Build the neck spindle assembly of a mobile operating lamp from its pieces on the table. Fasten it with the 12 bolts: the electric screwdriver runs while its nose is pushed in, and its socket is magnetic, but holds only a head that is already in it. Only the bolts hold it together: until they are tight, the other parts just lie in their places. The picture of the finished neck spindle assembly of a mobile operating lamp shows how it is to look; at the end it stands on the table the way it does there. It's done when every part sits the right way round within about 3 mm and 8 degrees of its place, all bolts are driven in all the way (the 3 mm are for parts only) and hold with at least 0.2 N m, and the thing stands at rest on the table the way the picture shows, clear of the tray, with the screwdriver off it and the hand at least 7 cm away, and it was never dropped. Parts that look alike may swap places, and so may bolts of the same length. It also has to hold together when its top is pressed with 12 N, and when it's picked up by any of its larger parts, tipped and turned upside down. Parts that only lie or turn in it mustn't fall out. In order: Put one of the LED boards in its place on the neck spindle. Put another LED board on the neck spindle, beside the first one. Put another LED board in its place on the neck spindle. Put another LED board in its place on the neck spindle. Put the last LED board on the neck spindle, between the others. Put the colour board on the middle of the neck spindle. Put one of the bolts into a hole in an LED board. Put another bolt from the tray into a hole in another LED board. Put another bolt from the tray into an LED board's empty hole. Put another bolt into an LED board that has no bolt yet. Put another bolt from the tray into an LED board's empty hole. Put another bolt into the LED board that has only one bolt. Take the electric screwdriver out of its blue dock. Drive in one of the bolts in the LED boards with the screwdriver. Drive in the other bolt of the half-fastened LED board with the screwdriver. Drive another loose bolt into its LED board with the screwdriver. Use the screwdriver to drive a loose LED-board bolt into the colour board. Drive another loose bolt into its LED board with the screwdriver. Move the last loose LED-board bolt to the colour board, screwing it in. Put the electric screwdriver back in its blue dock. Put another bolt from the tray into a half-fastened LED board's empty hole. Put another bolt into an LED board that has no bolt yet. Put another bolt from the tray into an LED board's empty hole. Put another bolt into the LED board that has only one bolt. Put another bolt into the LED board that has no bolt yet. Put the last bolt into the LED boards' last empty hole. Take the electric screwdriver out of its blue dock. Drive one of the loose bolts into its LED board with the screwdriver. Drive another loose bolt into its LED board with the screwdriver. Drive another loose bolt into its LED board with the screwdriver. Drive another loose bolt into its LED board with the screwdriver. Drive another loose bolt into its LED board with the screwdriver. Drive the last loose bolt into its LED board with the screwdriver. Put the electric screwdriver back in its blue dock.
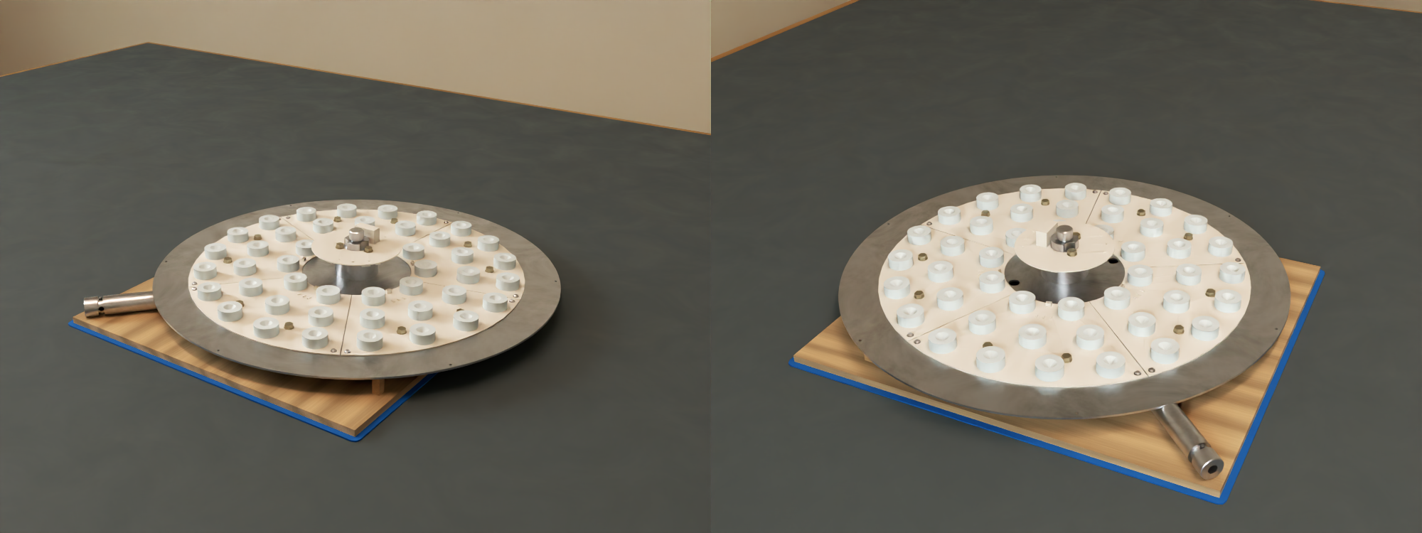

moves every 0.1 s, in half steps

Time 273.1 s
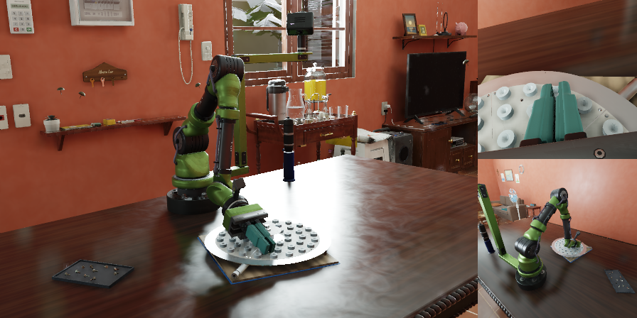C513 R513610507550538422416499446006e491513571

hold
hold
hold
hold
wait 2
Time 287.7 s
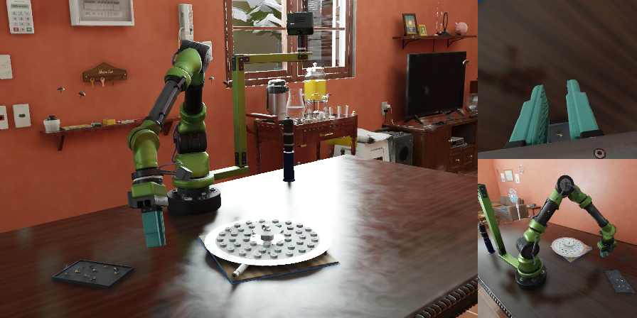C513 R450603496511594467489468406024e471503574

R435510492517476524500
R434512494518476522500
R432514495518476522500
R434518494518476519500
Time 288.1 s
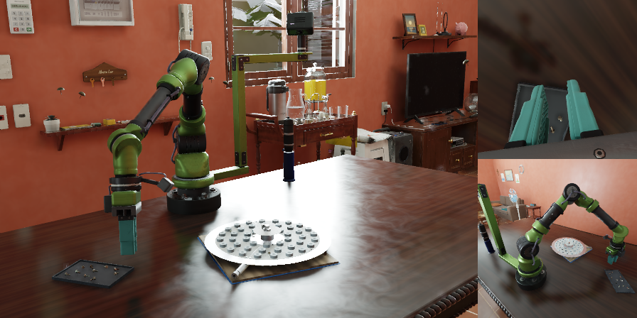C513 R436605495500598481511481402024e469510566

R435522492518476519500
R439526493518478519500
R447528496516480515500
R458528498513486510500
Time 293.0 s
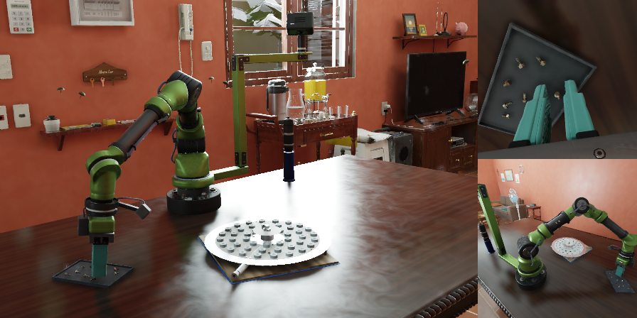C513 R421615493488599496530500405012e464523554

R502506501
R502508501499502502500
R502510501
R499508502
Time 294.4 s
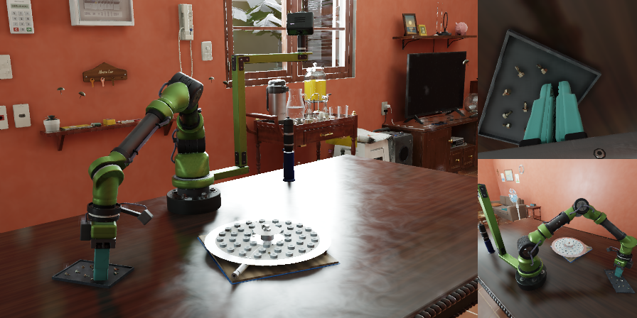C513 R421618494487599496529500404006e465524554

hold
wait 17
R500498500
R500486500500498500500
R503470500500496500500
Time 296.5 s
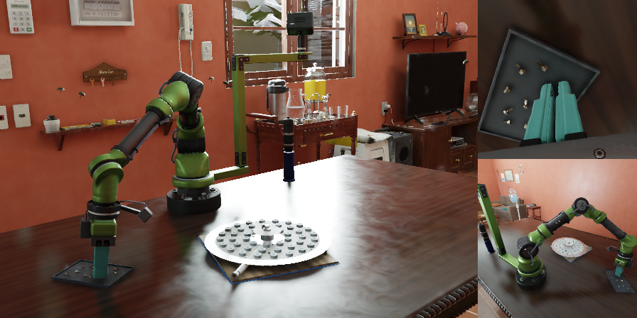C513 R421616494487599496530500405006e465524554

R510464500499486504500
R518466499499476512500
R526474500499470514500
R530480501500468516500
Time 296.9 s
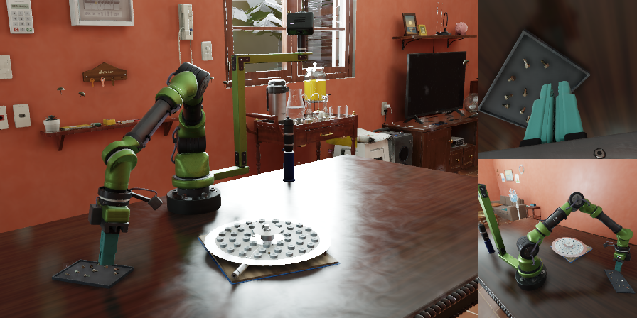C513 R425610494481598492544501410006e469518559

R530484501500466516500
R530486501500466516500
R527486501502466517500
R526486503503466515500
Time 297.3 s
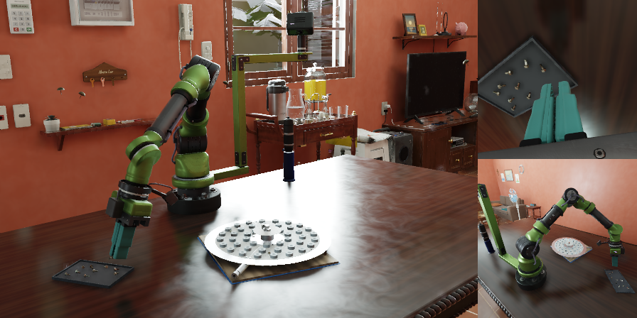C513 R432606494471595486568510427006e476514563

R527486501503466515500
R530490501505468517500
R532490502505468517500
R532490505505466517500
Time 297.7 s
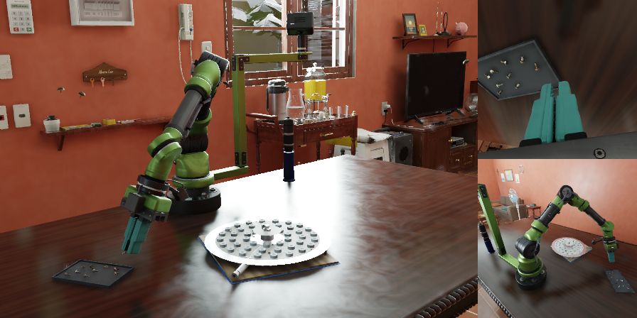C513 R439604494464591481582521447006e481512568

R530492503506466518500
R530492501506468518500
R530492501506468518500
R530492501506468518500
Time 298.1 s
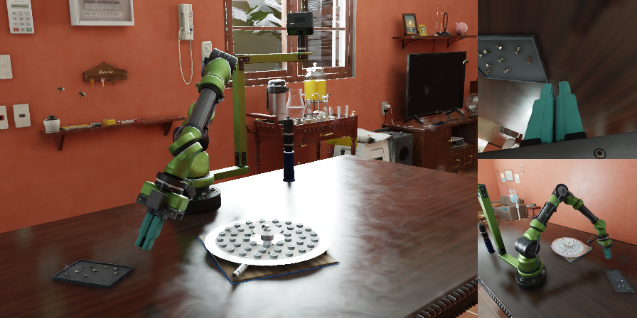C513 R445602495458587476588533467006e487510572

R530494503509468517500
R532496505509468517500
R530494503508468519500
R530492503508468519500
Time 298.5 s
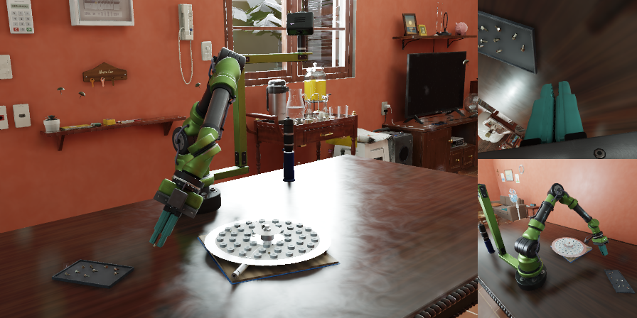C513 R452601496452582469587549495006e492510576

R530494503509468517500
R532496505509468517500
R533496506511470519500
R535494507511470519500
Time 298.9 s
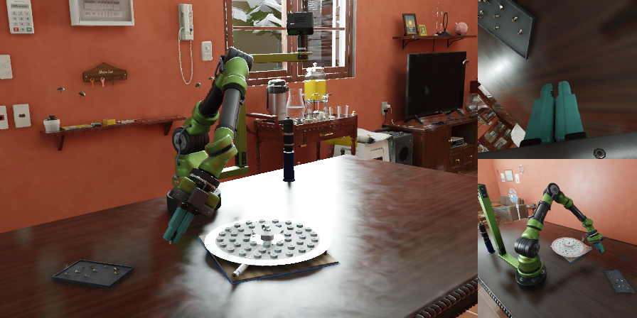C513 R460600497449578463578560519006e497510580

R535494504511470519500
R536496503511470519500
R533498506510470520500
R532498508510468520500
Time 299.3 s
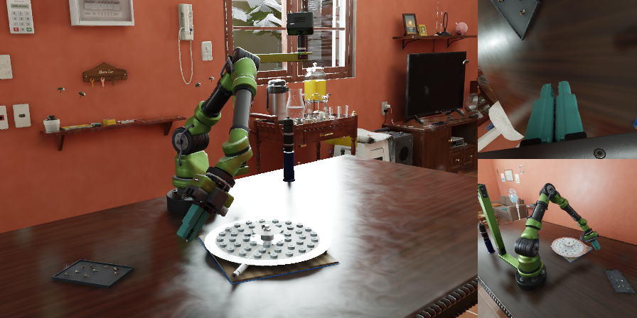C513 R467599498447573457561568540006e502510584

R533496506511468519500
R532496505512470520500
R533498503511472521500
R535498504510472520500
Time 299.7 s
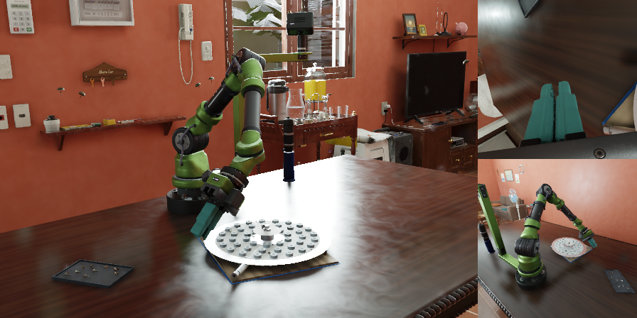C513 R475598499447569451539572558006e505511588

R535498507511470519500
R535498507512470520500
R535496507511470521500
R535496504510472523500
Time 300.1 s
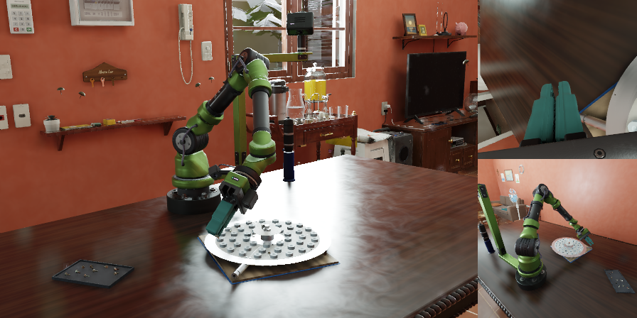C513 R482597501448565444512570570006e508511592

R536498506510472523500
R538500507511470521500
R537502508511470521500e520510520
R538502507508472522500
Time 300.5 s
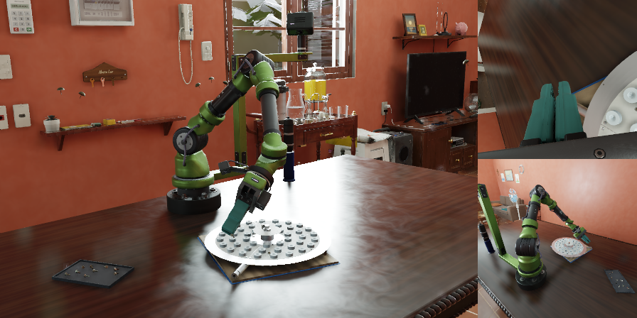C513 R491597502451561438485564575006e512512596

R536502506507472523500
R536502506510472523500
R535502507510472523500
R535500507507472523500
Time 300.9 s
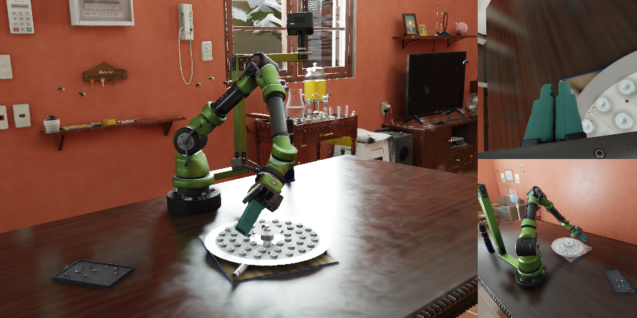C513 R498598504454557432458554573006e515514600

R535500507507472523500
R534502509507472523500
R535504510506472525500
R535504510506472525500
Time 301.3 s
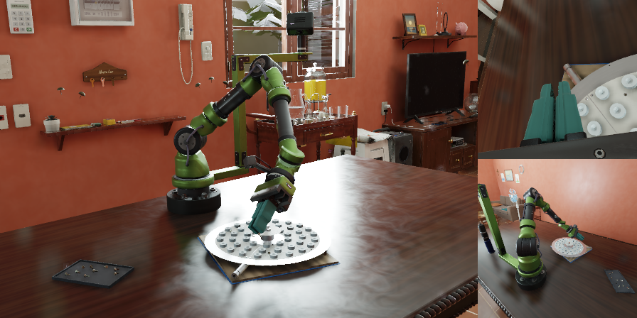C513 R506598506459552425434540563006e518516605

R538504510506472525500
R538504510503472525500
R539506512503472525500
R537508514503474525500
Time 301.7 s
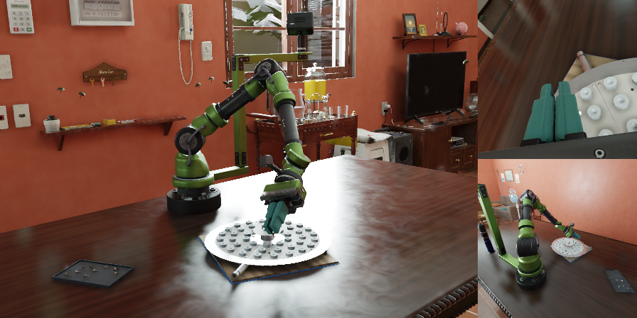C513 R515599508467547418416524548006e522519610

R537512514502474527500
R537516511500474526500
R532518508500476523500
R526518505500480520500
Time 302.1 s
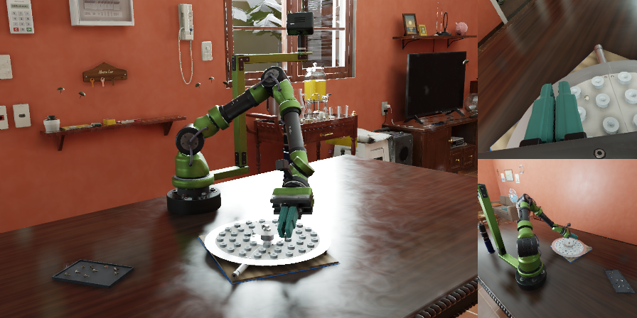C513 R522603510474542413405507532006e526524615

R519520505499486514500
R513522503500490510500
R509516502
hold
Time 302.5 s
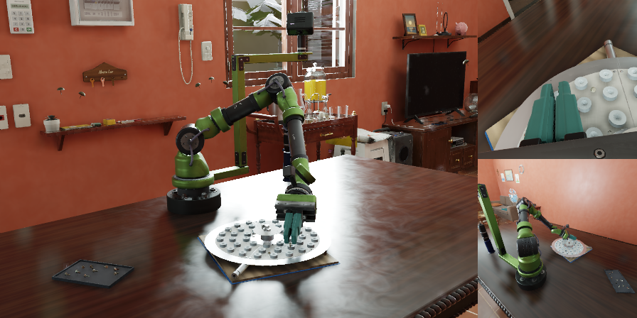C513 R525607511477540412403501526006e529530617

R500502500500500500500
hold
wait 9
R500502500
R500504500
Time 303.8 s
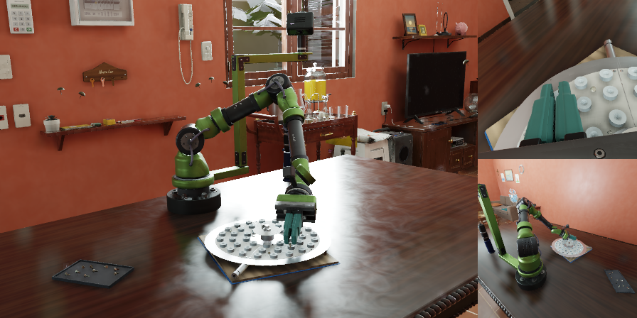C513 R525607511477540411403501526006e529530617

R500506500
R500508500
R500508500
R502506501
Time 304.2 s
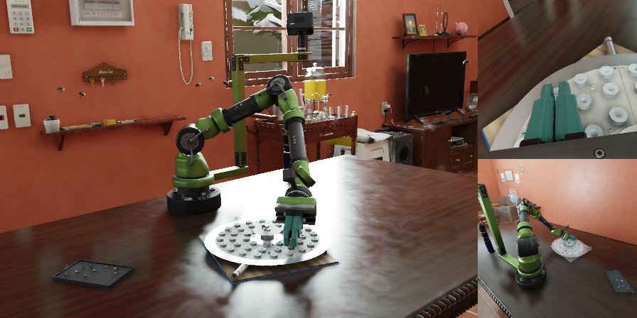C513 R525608511477540412403501526006e530531617

R502504501
R502504501
R500504500
R498504499
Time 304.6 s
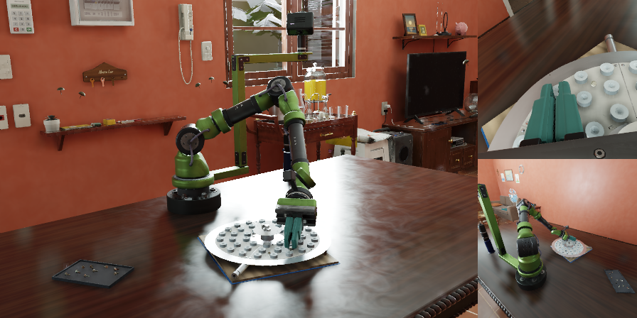C513 R525609511477540411403501526006e530532617

hold
hold
hold
hold
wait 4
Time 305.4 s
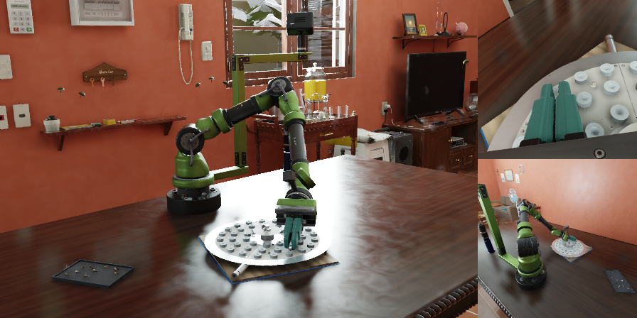C513 R525609511477540411403501526006e530532617

hold
hold
hold
hold
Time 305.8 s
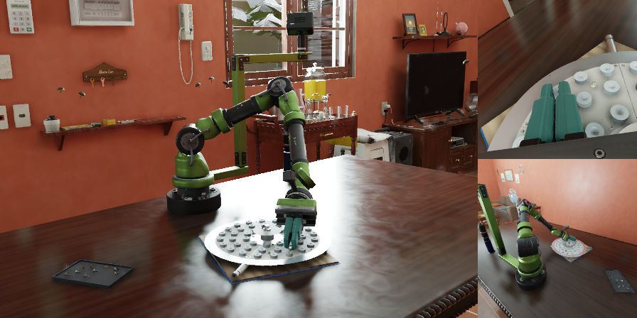C513 R525609511477540411403501526006e530532617

hold
hold
hold
hold
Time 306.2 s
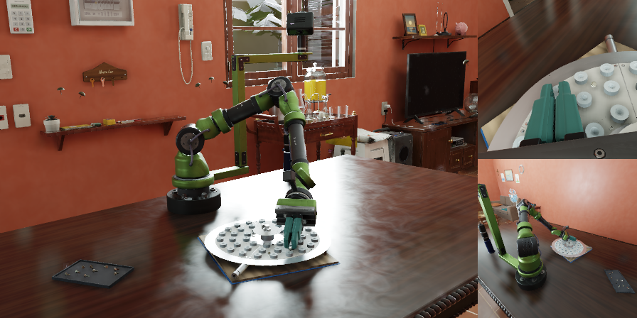C513 R525609511477540411403501526006e530532617

hold
R500500500
hold
R501500498
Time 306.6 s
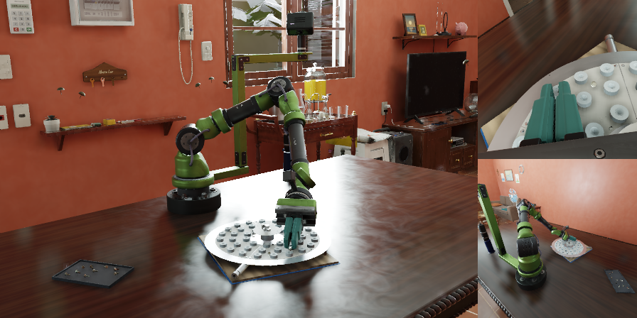C513 R525609511477540411403501526006e530532617

R501500496
R501500496
R500502497
R498502499
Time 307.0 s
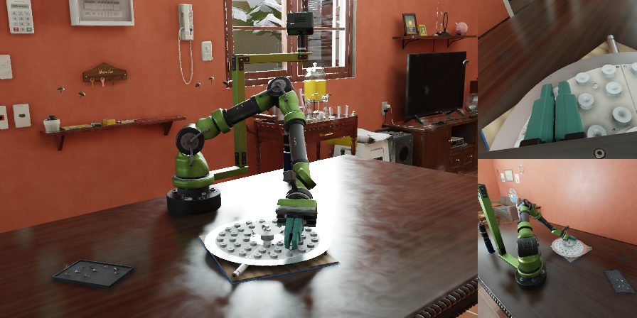C513 R525609510477540411403501526006e530532616

hold
hold
R500504500
R500506500
hold
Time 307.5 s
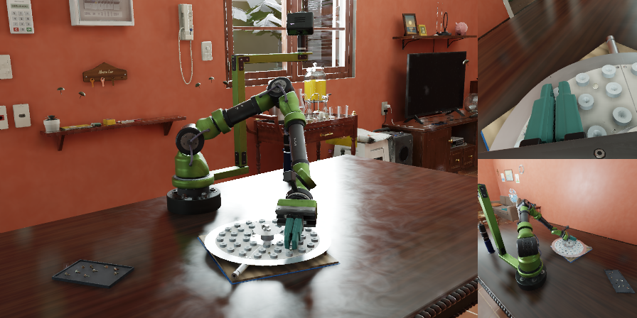C513 R525609510476540411403501526006e531533616

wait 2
R501508498
hold
R502506501
hold
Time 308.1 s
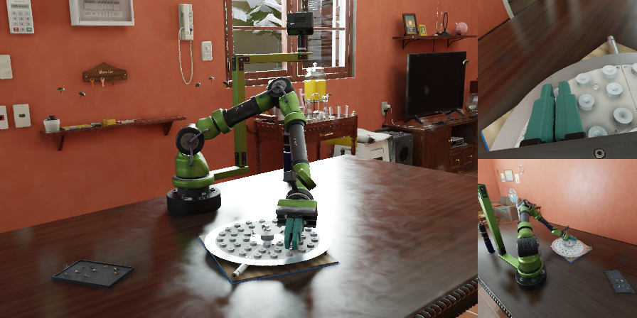C513 R525609510476539411404501526006e531533616

R499506504
R496508505
R497508500
R498508499
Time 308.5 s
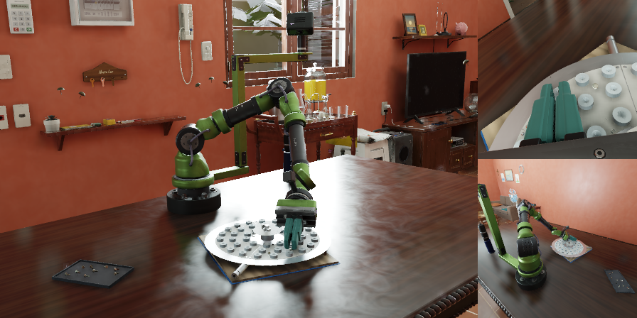C513 R525609510477539411403501526006e531533617

R500500500500500500500
hold
hold
hold
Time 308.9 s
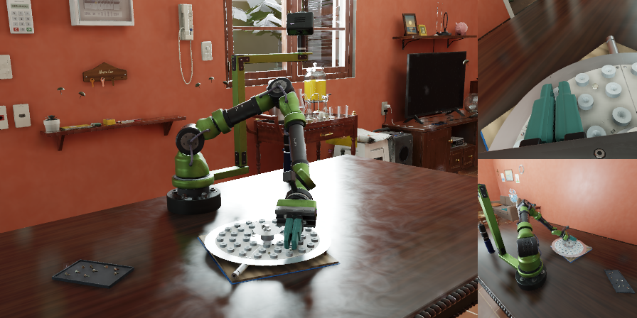C513 R525609510477539411403501526006e531533617

hold
hold
hold
hold
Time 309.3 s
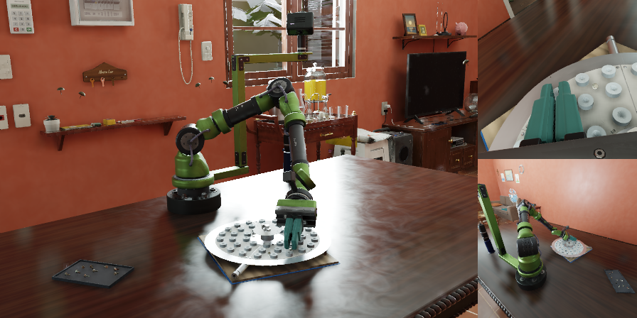C513 R525609510477539411403501526006e531533617

hold
hold
hold
hold
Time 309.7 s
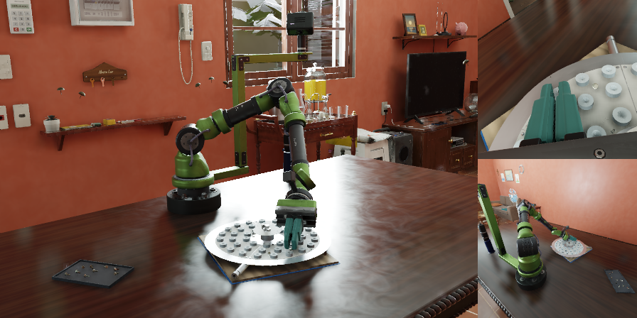C513 R525609510477539411403501526006e531533617

hold
hold
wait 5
R500498500
R500498500503500500500
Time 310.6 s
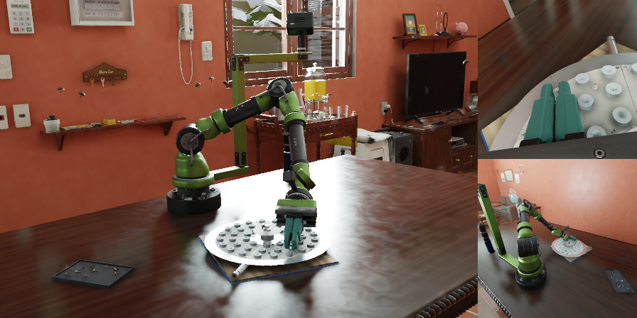C513 R525609510477540411403501526006e531533617

R497498500
R496500502
R498502503
R499504502
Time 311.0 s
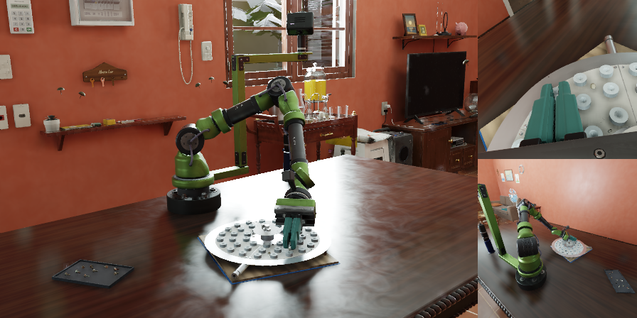C513 R524609510477540412403501526006e530532617

R500504500
R503504500
R503506500
hold
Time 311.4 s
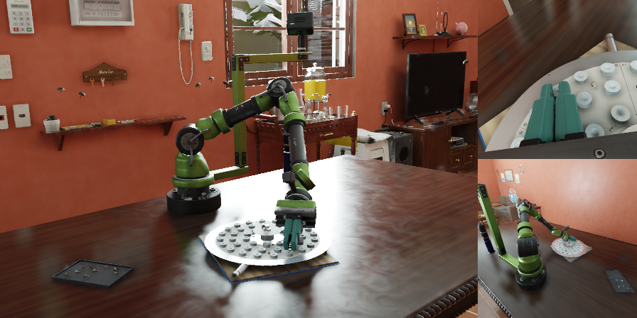C513 R524610510477540412403501526006e531533616

R500502500
R500502500
hold
R499502502
R497502500
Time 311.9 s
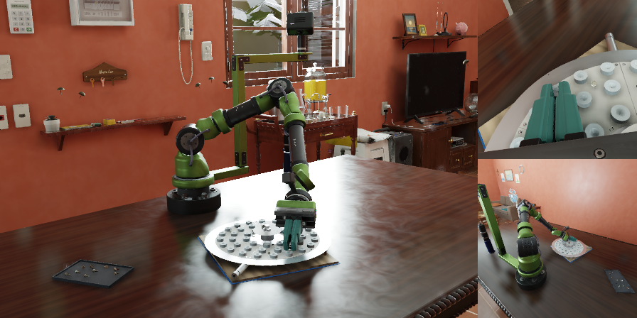C513 R524610510477540411403501526006e531533616

R496502499
R500502497
R502502497
R503500500
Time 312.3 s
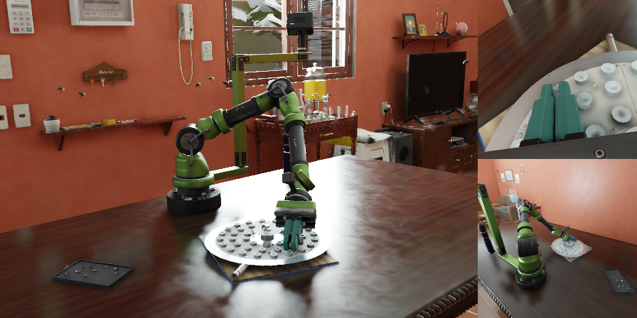C513 R524610510477540411403501526006e531533616

R502500504
R498502506
R496502502
R498502499
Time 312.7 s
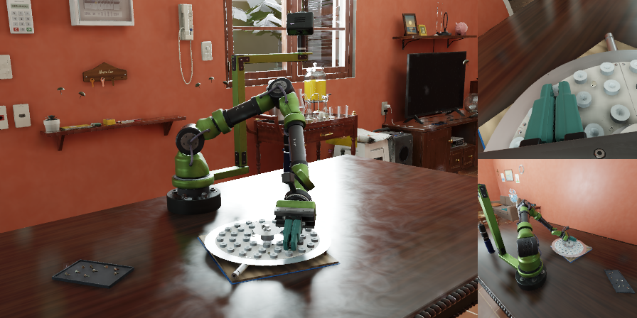C513 R524610510477540411403501526006e531533617

hold
hold
R502502501
hold
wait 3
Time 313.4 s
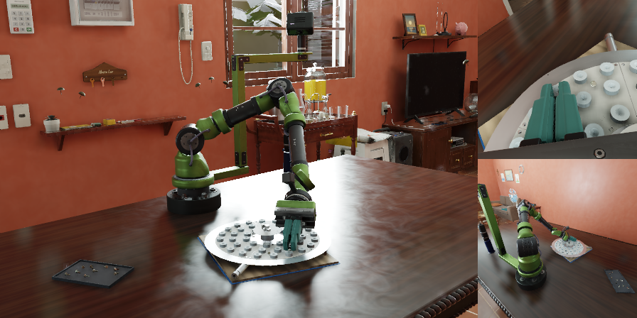C513 R524610510477540411403501526006e531533617

hold
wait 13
R502500501
hold
R500500500
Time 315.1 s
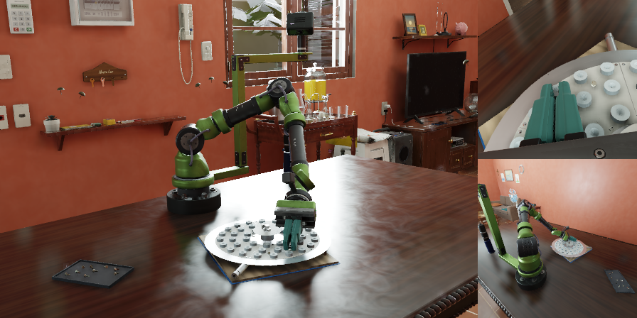C513 R524610510477540411403501526006e531533617

R498502499
R500502497
R501502498
R503502502
R499502504
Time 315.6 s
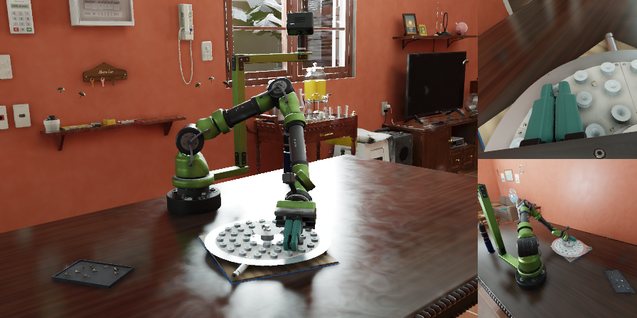C513 R524611510476540412403501526006e531533616

R498502506
R496500502
R496500499
R498500499
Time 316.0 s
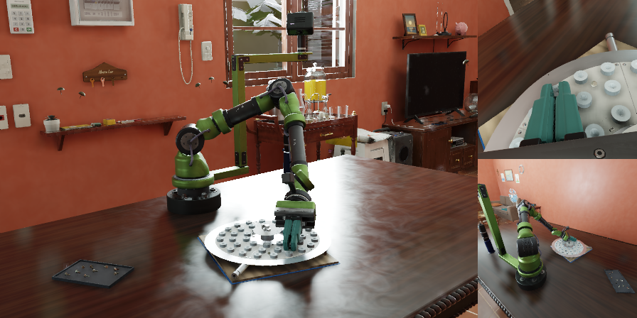C513 R524611510477540411403501525006e531533617

R500500500
R500500503
R501500506
R499500504
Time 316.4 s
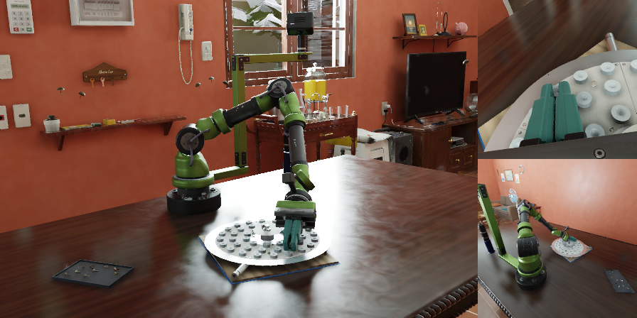C513 R524611510477540411403501526006e531533616

R499500502
hold
hold
hold
hold
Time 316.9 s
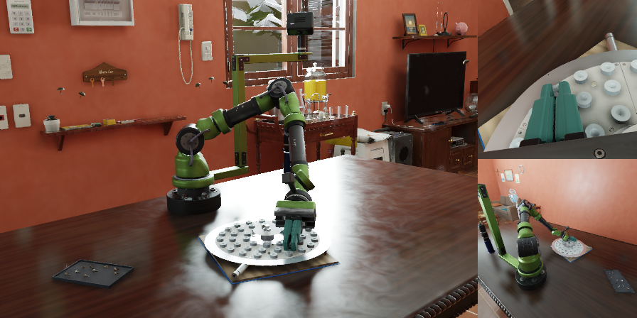C513 R524611510477540411403501526006e531533616

hold
hold
hold
hold
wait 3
